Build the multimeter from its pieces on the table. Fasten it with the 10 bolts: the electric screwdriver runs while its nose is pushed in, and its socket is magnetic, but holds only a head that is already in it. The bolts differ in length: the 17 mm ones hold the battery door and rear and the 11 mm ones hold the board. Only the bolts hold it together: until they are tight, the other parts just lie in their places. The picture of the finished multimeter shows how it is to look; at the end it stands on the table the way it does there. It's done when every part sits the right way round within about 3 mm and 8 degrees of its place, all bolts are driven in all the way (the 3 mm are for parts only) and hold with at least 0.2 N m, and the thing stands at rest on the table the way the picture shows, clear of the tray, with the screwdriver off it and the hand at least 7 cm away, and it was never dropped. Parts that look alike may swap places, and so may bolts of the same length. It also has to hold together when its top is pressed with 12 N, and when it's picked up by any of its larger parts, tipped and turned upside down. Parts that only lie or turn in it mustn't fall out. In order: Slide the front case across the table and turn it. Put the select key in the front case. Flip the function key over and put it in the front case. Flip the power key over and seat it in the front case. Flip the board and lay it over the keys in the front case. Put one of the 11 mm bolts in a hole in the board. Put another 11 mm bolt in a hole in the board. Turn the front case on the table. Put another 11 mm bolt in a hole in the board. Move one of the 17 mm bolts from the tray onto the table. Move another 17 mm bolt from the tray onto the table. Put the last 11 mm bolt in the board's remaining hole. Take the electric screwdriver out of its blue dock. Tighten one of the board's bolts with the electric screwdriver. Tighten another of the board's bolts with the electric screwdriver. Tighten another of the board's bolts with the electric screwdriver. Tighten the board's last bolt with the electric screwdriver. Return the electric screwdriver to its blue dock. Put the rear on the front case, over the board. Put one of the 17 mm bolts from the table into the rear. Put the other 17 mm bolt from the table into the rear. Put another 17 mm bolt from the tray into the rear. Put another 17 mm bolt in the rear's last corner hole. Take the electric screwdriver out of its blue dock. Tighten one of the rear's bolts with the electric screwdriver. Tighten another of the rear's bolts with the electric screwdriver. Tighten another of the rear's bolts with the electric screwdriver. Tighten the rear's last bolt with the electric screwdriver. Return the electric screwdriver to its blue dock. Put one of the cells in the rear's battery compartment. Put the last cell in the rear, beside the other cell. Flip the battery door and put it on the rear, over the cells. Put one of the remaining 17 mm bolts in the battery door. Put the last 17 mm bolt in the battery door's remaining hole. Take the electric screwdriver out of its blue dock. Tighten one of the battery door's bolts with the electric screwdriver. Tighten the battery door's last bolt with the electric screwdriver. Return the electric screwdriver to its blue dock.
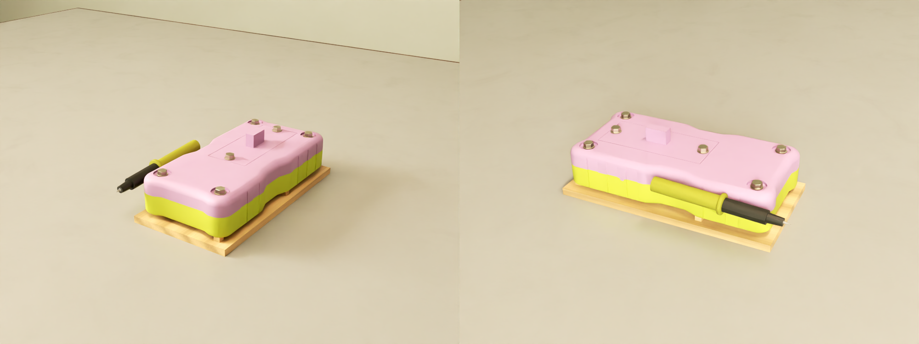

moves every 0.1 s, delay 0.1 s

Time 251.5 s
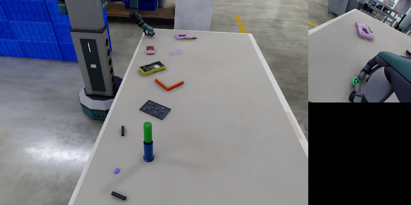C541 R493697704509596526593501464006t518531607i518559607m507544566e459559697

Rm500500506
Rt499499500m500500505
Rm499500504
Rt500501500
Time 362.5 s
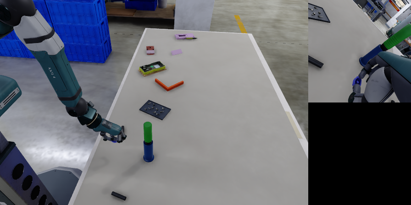C541 R457681397500600499599500489009t518529607i518562608m507544566e407543398

R514500555500487500500
R515500555500487500500
R515500555500488500500
R516499554500488500500
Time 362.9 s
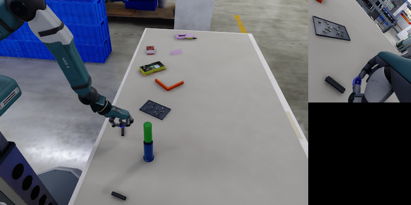C541 R463681419500600498600500507009t518529607i518562608m507544566e408544411

R516499554500489499500
R515500554500489499500
R514501553500490500500
R515500553500490500500
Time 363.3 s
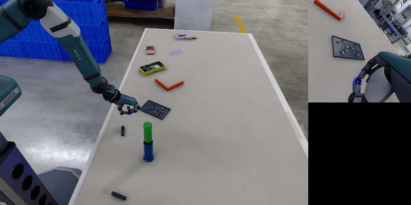C541 R470681440501600498597500524009t518529607i518562608m507544566e409547422

R516499554500490500500
R516499554500490499500
R515500554500491499500
R514500554500492499500
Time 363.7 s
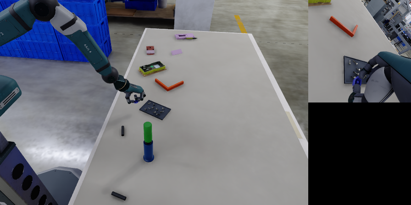C541 R477681462501600497593500537009t518529607i518562608m507544566e409552433

R514500554500492500500
R513499550500492500500
R512499544500493499500
R507499528
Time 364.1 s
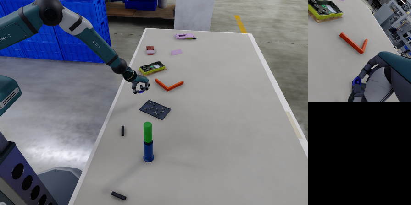C541 R483681482501600496588501548009t518529607i518562608m507544566e408559442

hold
hold
hold
hold
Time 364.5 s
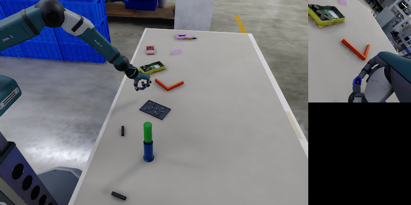C541 R484681487502600497587500549009t518529607i518562608m507544566e408562445

B503500500
B512500500
B524500500
B536500500
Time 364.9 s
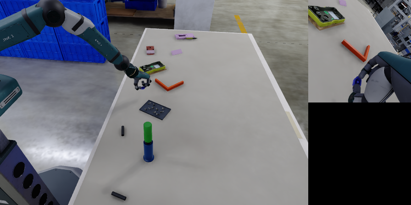C541 R485681489502600497587500549009t518529607i518562608m507544566e408562447

B547500501
R500500501 B556500501
B562500501
B566500500
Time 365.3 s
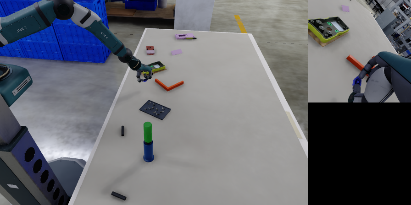C541 R488681510502600497587500549009t518529607i518562608m507544566e411562465

B568500500
R500500499 B568500500
B564500500
B559500500
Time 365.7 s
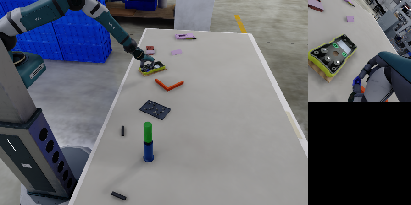C541 R492681538502600497587500549009t518529607i518562608m507544566e415562492

B552500500
B542500500
B531500500
B519500500
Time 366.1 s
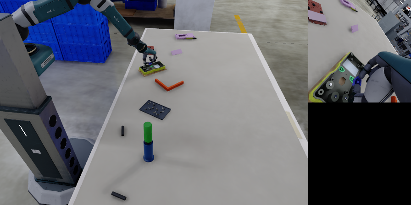C541 R495681557502600497587500549009t518529607i518562608m507544566e418562514

hold
hold
hold
hold
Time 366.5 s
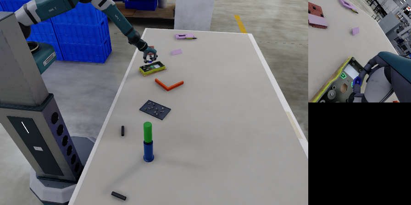C541 R495681561502600497587500549009t518529607i518562608m507544566e419562519

hold
hold
R500500500
hold
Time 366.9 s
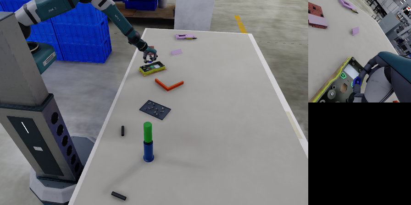C541 R495681561502600497587500549009t518529607i518562608m507544566e419562519

hold
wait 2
R500502500
R499508500
R499514500
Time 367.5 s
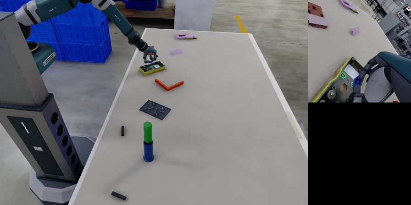C541 R495681561502600497587500549009t518529607i518562608m507544566e419562519

R499515500
R500512500
hold
hold
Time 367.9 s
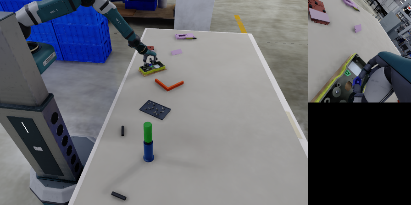C541 R495687561502600497587500549009t518529607i518562608m507544566e420566520

hold
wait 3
Rt500501499
hold
hold
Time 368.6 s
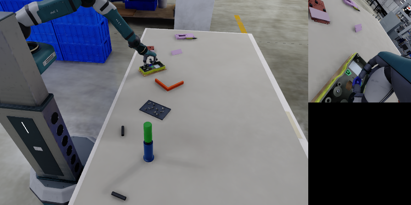C541 R495687561502600497587500549009t518529607i518562608m507544566e420567520

hold
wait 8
R500501500
R505505504
R511511508499499500500
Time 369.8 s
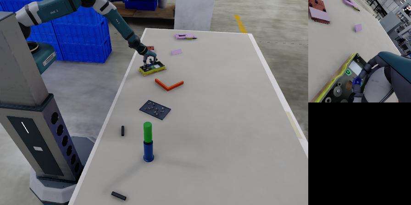C541 R495688561502600497587500549009t518529607i518562608m507544566e420567520

R511514508
R507514504
R503509501500500499500
R500504500
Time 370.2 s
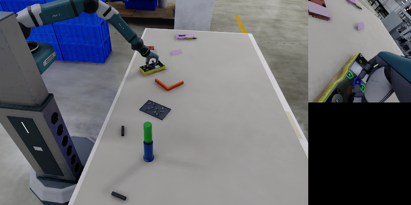C541 R499693563502600496586501550009t518529607i518562608m507544566e422574521

hold
hold
hold
Rt500501499i501497498
R500500500500500500500t500501500i500499500
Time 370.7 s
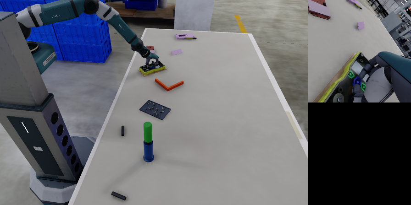C541 R499693564502600496586500550009t518529607i518562608m507544566e422575521

Rt500498500i500502500
Rt499496500i499504500
Rt500496500
Rt500499500i500503500m500500502
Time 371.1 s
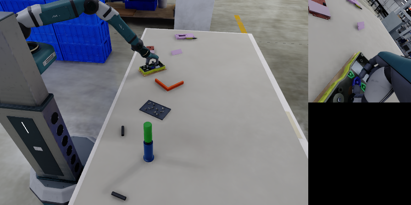C541 R499693564502600496586500550010t518528607i518563608m507544566e422575521

Rt499497500i499506500m500500505
Rm500500506
Rt499498499m500500505
hold
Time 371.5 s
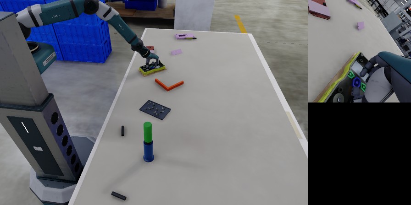C541 R499693564502600496586500550018t517523607i517570608m507544571e422575521

R500497500m500500502
R501487499
R502478498
R502474496
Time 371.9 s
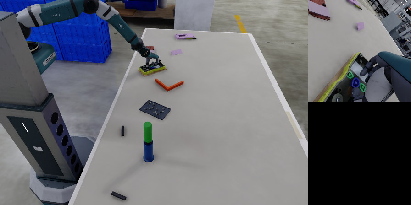C541 R499692563502600496586500550019t517523606i517571608m507543574e422574520

R502478495499500500500
R501487497
R501495499
hold
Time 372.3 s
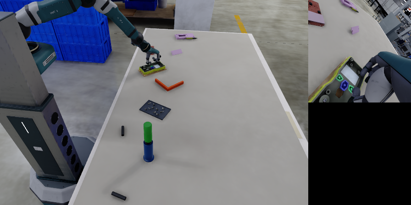C541 R500683562503600496586500550019t517523606i517571608m507544574e421567519

hold
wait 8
R500499500
R500492500
R500485500
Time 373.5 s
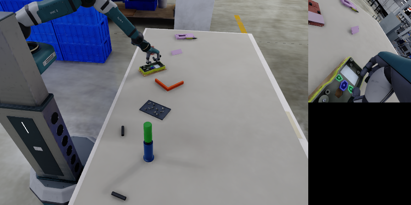C541 R500683562502600496586500550019t517523606i517571608m507544574e421566519

R500482499
R499484499
R500490500
hold
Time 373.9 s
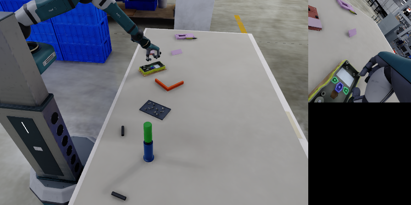C541 R500677562503600496586500550019t517523606i517571608m507544574e419561518

hold
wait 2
Rt500501500i500498502
Rt500506496i500493509
Rt502516486i499488516
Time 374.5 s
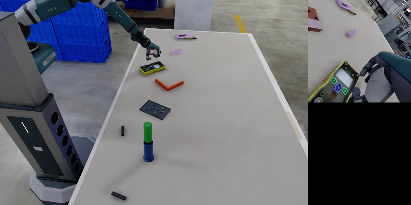C541 R500675562502600496586500550018t517524606i517570610m507544574e419561518

Rt503518480i500481513
Rt504514480
Rt502506489i502488499
Rt501502494i501495499
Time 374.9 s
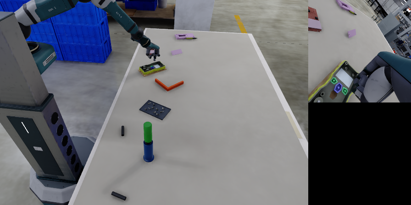C541 R500675562502600496586500550000t520543585i516552626m507544574e419561518

Rt500501497i500497499
hold
R499501500
R498505501502501499500
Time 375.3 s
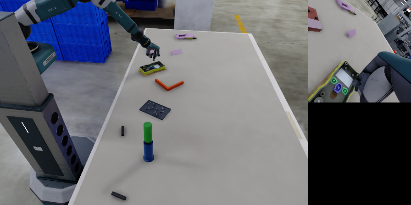C541 R500675562502600496586500550000t521544581i517548625m507544574e419561518

R497510501503502498500
R497515501504502498500
R496517502504503497500
R495517502504503497500
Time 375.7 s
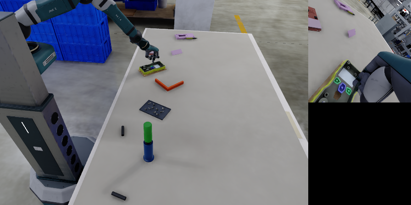C541 R499680562505600500588496548000t521544581i517548625m507544574e419563519

R496516502504502498500
R498516501
R499513501501501499500
R500507501
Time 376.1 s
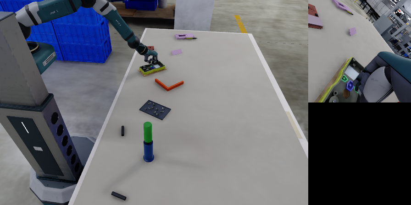C541 R498687563508600504589492545000t521544581i517548625m507544574e420567520

R499502500
R499500500500500500500
hold
R500500500
R500501500
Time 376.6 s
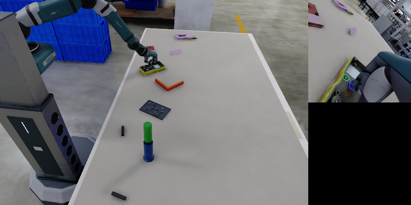C541 R498688563508600504589491545000t521544581i517548625m507544574e421569520

R500503500
R500504501
R501503501
R499502499
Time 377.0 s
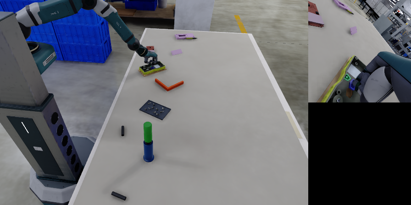C541 R498689564508600504589491545000t521544581i517548625m507544574e421570520

R496501497
R494500496
R494500496
R495500496
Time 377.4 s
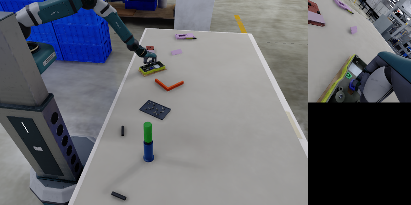C541 R496689563508600504589491545000t521544581i517548625m507544574e421569520

R495500496i500499500
R496501497
R497501498
R498498499
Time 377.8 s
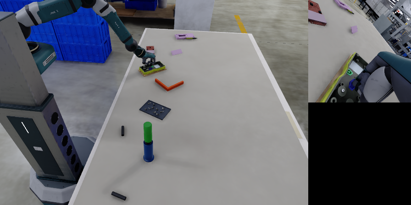C541 R494689561508600504589491545000t521544581i517547624m507544574e421568520

R499493499
R507493505i500501500
R517497512
R517503512
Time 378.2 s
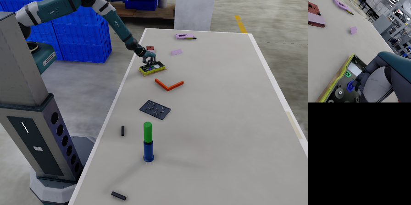C541 R496687562508600504589491545000t521544580i518546624m507544574e420567520

R509507506
R501506501i500502501
R497503498
R497501498
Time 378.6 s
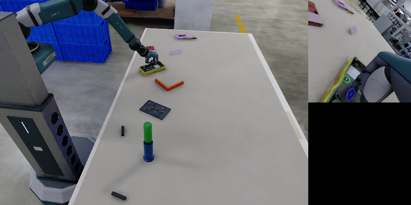C541 R499690564508600504589491545000t521544580i518546624m507544574e421572520

R497500498
R497500498
R497500498
R497500498
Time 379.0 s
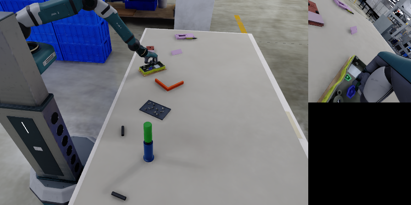C541 R498690564508600504589491545000t521544580i518548625m507544574e421571520

R496500497
R496501497i500498499
R495502497
R495502496
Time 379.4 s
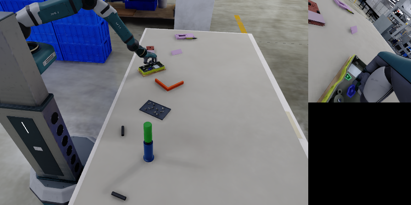C541 R497690563508600504589491545000t521544580i517549625m507544574e421570520

R493502495i499501500
R494499496
R497494498
R501486498499501502500
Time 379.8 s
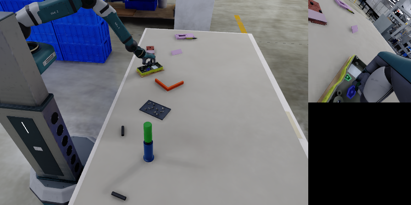C541 R494690561508600504589491545000t521544580i517546624m507544574e421568520

R503479496498501504500
R504474496497501505500
R503475496497501505500i500502501
R503483497498501504500
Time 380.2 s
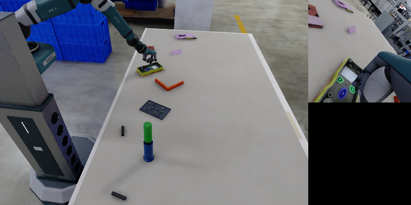C541 R495681560503600501590497544000t521544580i518546624m507544574e419562518

R502492498
hold
hold
hold
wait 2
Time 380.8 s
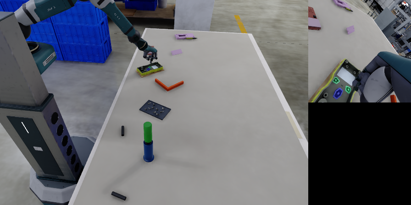C541 R496678559500600500590500544000t521544580i518548625m507544574e419559517

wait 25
R499501501
R496509507502499497500
R493519514503497494500
R492524514503497494500
R495521510502498496500
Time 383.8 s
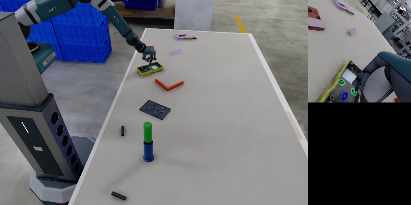C541 R494682562504600502589496545000t521544580i518548625m507544574e419562519

R497513505
R499505502501500499500
hold
hold
